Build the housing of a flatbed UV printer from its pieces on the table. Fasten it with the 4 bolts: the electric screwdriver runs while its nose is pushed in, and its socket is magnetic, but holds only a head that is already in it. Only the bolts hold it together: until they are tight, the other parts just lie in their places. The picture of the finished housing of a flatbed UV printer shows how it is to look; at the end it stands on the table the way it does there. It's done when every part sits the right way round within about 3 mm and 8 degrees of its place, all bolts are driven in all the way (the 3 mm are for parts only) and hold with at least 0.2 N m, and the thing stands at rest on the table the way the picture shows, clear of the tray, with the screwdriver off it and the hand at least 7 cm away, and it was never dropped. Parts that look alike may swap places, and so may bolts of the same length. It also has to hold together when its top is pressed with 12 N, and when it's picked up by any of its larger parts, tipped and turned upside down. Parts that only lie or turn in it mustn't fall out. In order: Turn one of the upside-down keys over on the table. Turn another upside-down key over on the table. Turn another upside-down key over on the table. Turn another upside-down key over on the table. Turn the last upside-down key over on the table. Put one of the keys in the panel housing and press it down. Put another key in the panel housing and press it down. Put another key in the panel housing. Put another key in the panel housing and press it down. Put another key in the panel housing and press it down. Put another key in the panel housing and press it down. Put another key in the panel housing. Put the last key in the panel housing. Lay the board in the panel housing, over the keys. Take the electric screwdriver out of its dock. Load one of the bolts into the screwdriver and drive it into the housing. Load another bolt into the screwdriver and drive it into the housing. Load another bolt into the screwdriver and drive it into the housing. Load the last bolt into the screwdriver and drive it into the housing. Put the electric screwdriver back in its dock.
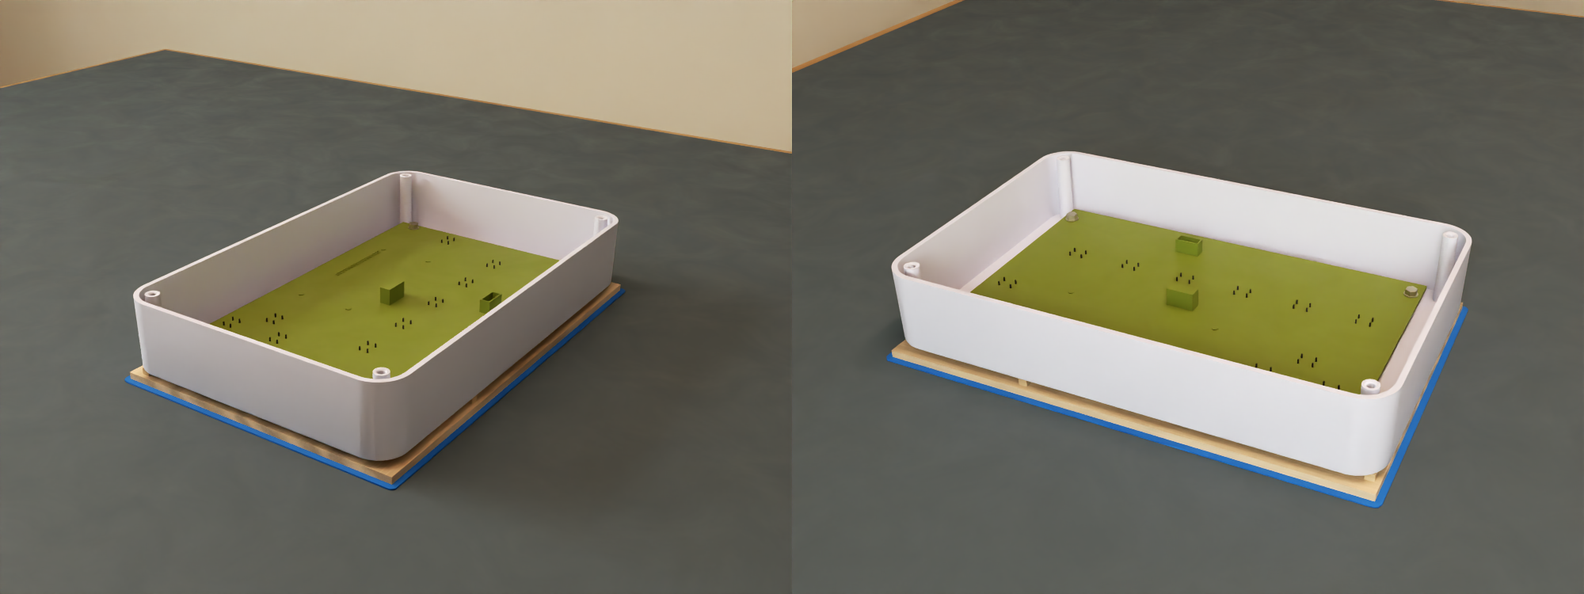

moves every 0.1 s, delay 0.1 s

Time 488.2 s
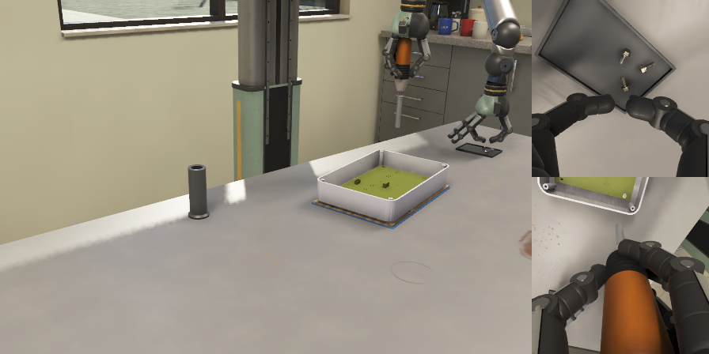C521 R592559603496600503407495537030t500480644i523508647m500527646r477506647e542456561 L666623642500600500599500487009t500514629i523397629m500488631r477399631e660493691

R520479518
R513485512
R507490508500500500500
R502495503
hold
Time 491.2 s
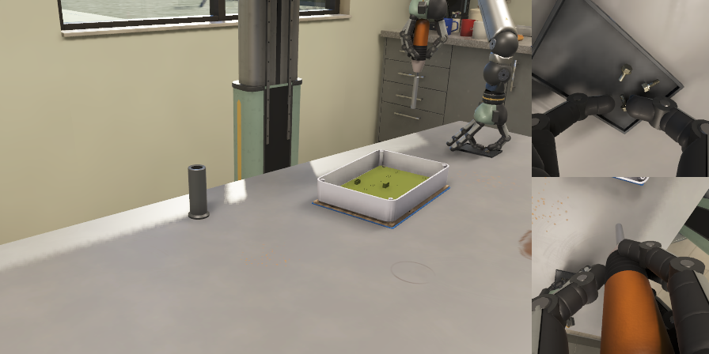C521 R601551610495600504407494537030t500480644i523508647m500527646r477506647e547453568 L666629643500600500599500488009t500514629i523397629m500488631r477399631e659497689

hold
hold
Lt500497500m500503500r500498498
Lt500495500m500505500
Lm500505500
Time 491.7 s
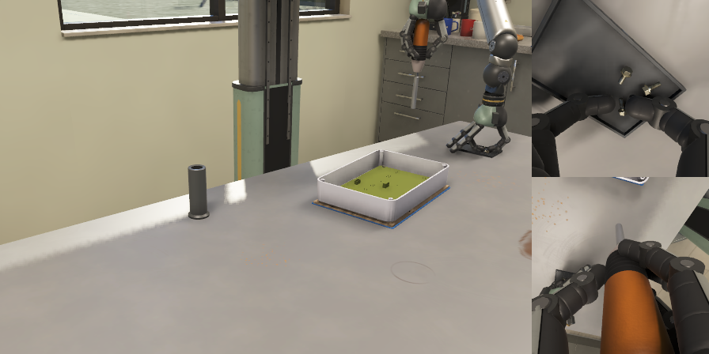C521 R601551610495600504407494537030t500480644i523508647m500527646r477506647e547453568 L666630643500600500599500488005t500512629i523397629m500490631r477400631e658498689

Lt500495500m500505500
Lt500496500m500504500
L499498500t500500499m500501499
L499497500t500499498i500503503m500505497r500499499
Lt500498497i500506505m500506496r500503502
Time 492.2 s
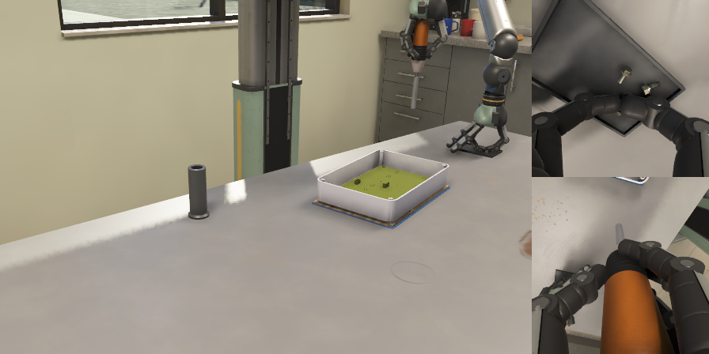C521 R601551610495600504407494537030t500480644i523508647m500527646r477506647e547453568 L666630643500600500599500488000t500509629i523398629m500493631r477400632e658498689

L499496501t500497498i500506505r500505504
L498494501i500506505r500505504
L498492500i500506505
L499488500i500506505r500501501
L500487500i500504503
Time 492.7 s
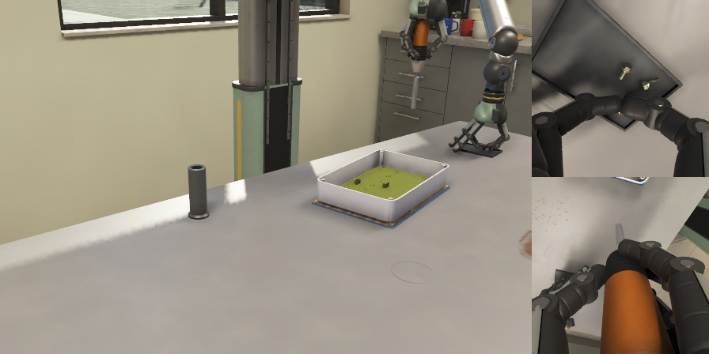C521 R601551610495600504407494537030t500480644i523508647m500527646r477506647e547453568 L666627643500600500599500488000t500509629i523406636m500494630r477408638e659497690

L499492500
hold
hold
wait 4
L498495500t500495497i500499499m500508495
L498485500t500491494m500514491r500499499
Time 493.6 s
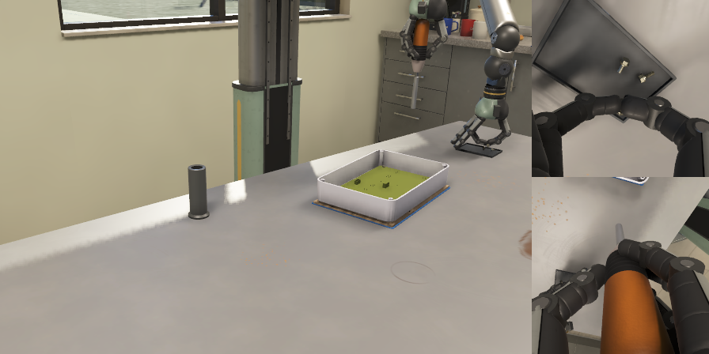C521 R601551610495600504407494537030t500480644i523508647m500527646r477506647e547453568 L666625643500600500599500488000t500509629i523409638m500494630r477408638e659495691

L495477499497499500500t500489492i500500499m500517488r500501500
L485476495491498499500t500488492i500503502
L474480490484497497500i500506504m500518487r500505503
L465484486478497497500i500507504m500519487r500507504
L461488484475496497500i500505503r500507504e495502538
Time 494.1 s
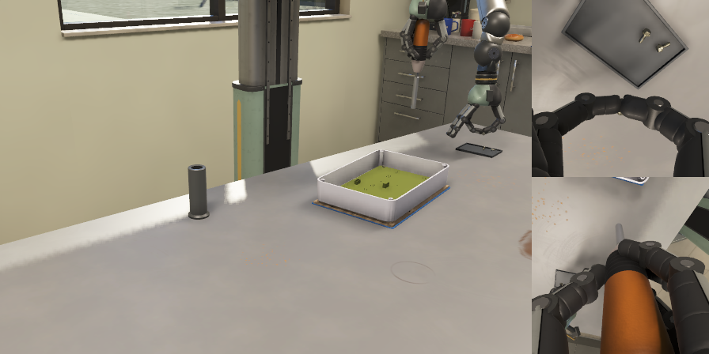C521 R601551610495600504407494537030t500480644i523508647m500527646r477506647e547453568 L657614638503598478600495493000t500509629i523413641m500494631r477413641e660490708

L459490482473496498500i500504502m500519486r500506503
L458490481473496498500t500488491i500504502r500505502
L460489482473496498500r500505502
L459490483472496498500i500503501r500504502
L459491483472497498500i500503501e489534496
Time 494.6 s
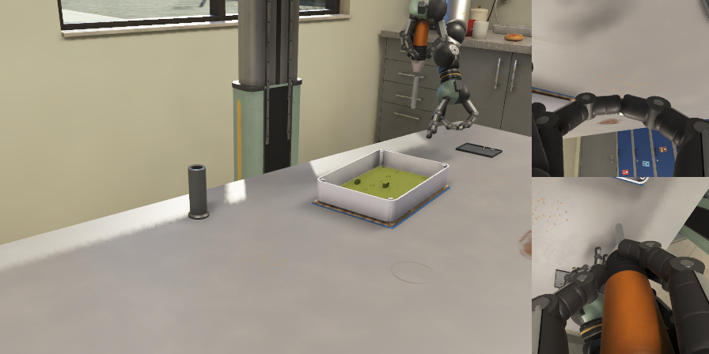C521 R601551610495600504407494537030t500480644i523508647m500527646r477506647e547453568 L637608628509579439600491503000t500509629i523419644m500494631r477421644e657495719

L460492482472498499500i500503501
L459492482472498499500
L458492482472497499500
L459492481472498499500
L459493481472499499500
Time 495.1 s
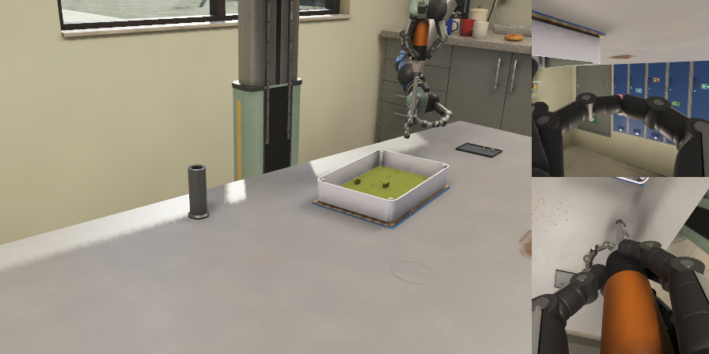C521 R601551610495600504407494537030t500480644i523508647m500527646r477506647e547453568 L614603617513535407599496513000t500509629i523422645m500494631r477422645e644523712

L462493482474499499500e453551492
L466494485478499499500e453543499
L475496490484499500500e462530501
L484497493490499500500
L493498497
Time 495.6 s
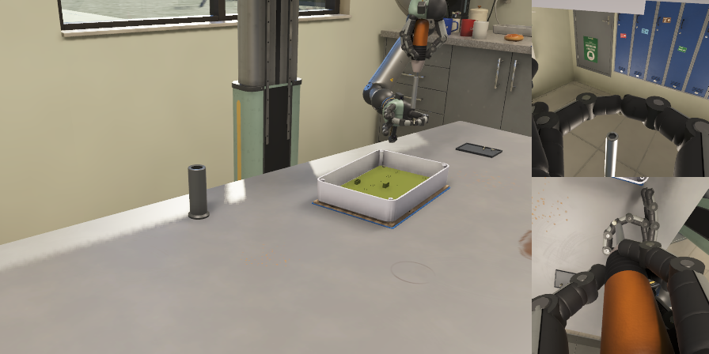C521 R601551610495600504407494537030t500480644i523508647m500527646r477506647e548453568 L600599610515502401599501515000t500509629i523422645m500495631r477422645e626541711

hold
hold
hold
hold
hold
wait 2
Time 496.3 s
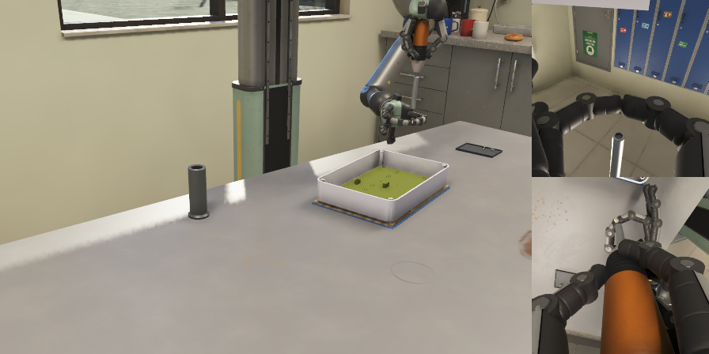C521 R601551610495600504407494537030t500480644i523508647m500527646r477506647e548453568 L599599609516500401599501516000t500509629i523422645m500495631r477422645e623543710

hold
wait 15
R499504499
R499510496
R499512496
R499509499 L498499500
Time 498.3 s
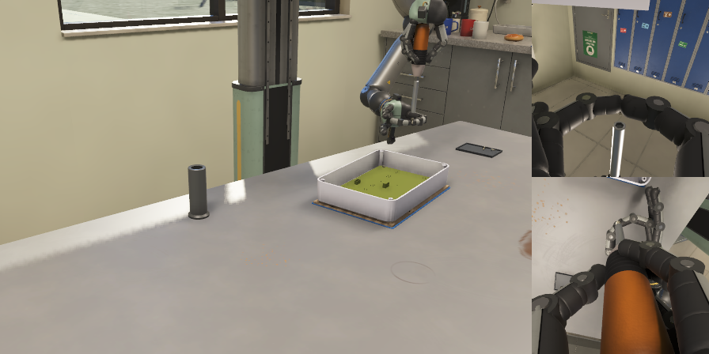C521 R601555609495600503407494537030t500480644i523508647m500527646r477506647e548454568 L599599609516500401599501516000t500509629i523422645m500495631r477422645e623543710

R498504500
hold
Rr500492496
hold
hold
L499499500
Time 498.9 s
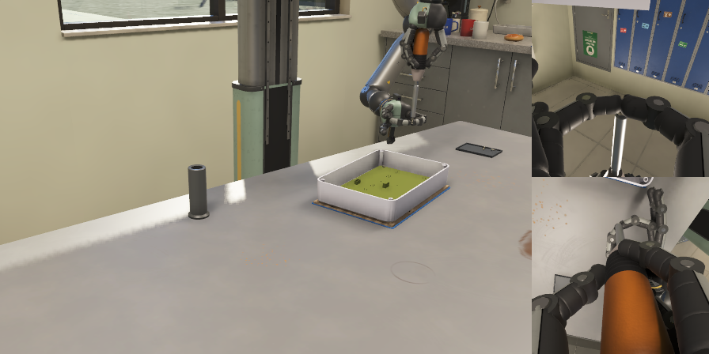C521 R601557609495600504407494537030t500480644i523508647m500527646r477506647e548456568 L599599609516500401599501516000t500509629i523422645m500495631r477422645e623543710

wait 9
R498500501
R498501501
R498501501
R498501501
Lm500518487
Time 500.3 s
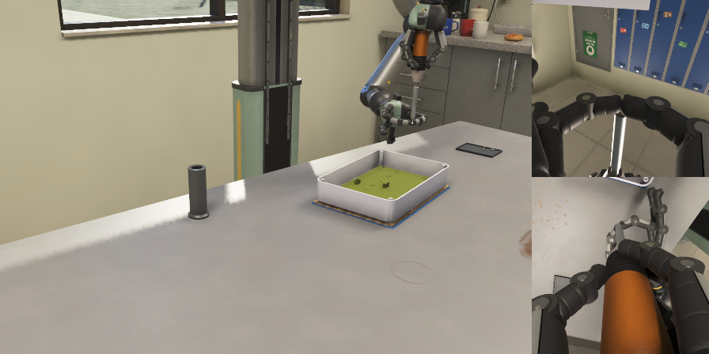C521 R601558609495600504407494537030t500480644i523508647m500528646r477506647e548457568 L599599609516500401599501516000t500509629i523422645m500495631r477422645e623543710

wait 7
Rr500492497
hold
hold
hold
hold
hold
hold
Lt500490493m500515490
Lt500496498m500506497
Lt500501500m500500501
Lm500499500
Lt500501500
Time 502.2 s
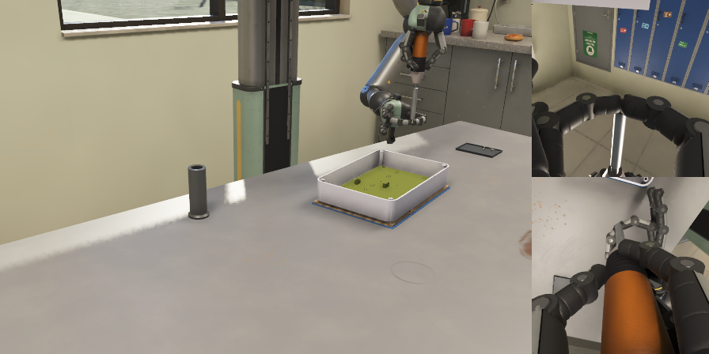C521 R601559609495600503407494537030t500480644i523508647m500528646r477507647e548457568 L599599609516501401599501516000t500509630i523422645m500495631r477422645e623543710

Lt500502500m500498500
Lt500503500m500497500
Lt500505500i500493497m500494500r500493497
Lt500503500i500486492r500486492
Rr500491496 Li500486492r500485491
Li500487491r500487491
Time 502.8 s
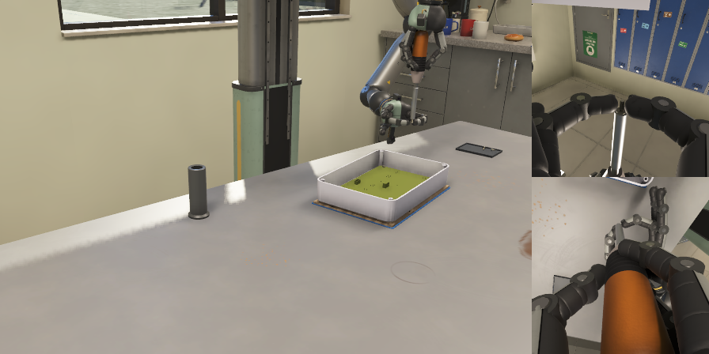C521 R601558609495600504407494537030t500480644i523508647m500528646r477507647e548457568 L599599609516500401599501516007t500514629i523413640m500489631r477413641e623543710

Li500489492r500488491
Li500491493r500491493
Li500494495r500494495
R498497500
R498489500 Li500498498r500498499
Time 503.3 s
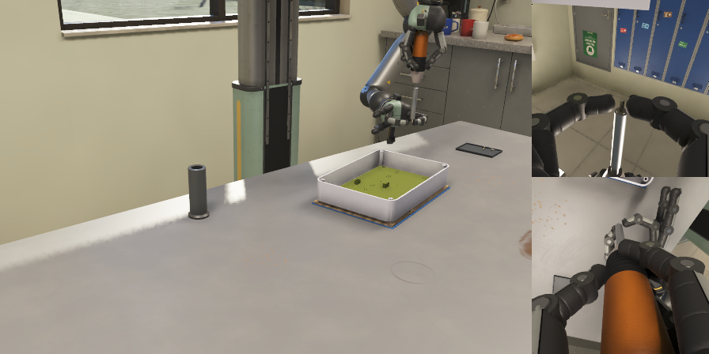C521 R601558609495600504407494537030t500480644i523508647m500527646r477506647e548457568 L599599609516500401599501516008t500514629i523399630m500488631r477399630e623543710

R498480499
R495480490
R491484479t500524489e486486489 L498500502e498500504
R486494467 L497500509e496500512
R482502459 L497500519e497498520
